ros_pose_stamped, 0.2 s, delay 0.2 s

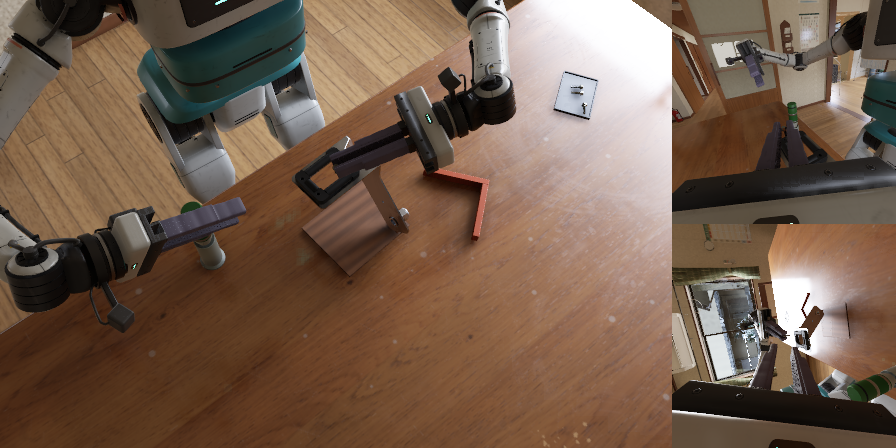R 447 -201 1076, 0 94 -33, -27 -32 -91, 25. L 432 -5 1014, -26 -94 -23, -97 26 1, 11. Base. Camera 868 -302 1828, -38 25 -89, 55 83 0
right_pose: {position: {x: 0.4472, y: -0.2006, z: 1.0762}, orientation: {x: -0.809, y: 0.110, z: 0.078, w: 0.573}}
right_gripper: {position: 0.0253}
left_pose: {position: {x: 0.4320, y: -0.0053, z: 1.0137}, orientation: {x: 0.481, y: -0.621, z: 0.372, w: 0.494}}
left_gripper: {position: 0.0106}
base: {forward: 0.0000, left: 0.0000, turn_left: 0.000}

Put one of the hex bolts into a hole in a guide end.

right_pose: {position: {x: 0.4468, y: -0.2005, z: 1.0763}, orientation: {x: -0.809, y: 0.110, z: 0.078, w: 0.573}}
left_pose: {position: {x: 0.4308, y: -0.0372, z: 0.9878}, orientation: {x: 0.421, y: -0.636, z: 0.427, w: 0.485}}
left_gripper: {position: 0.0071}
base: {forward: -0.0001, left: 0.0000, turn_left: 0.000}
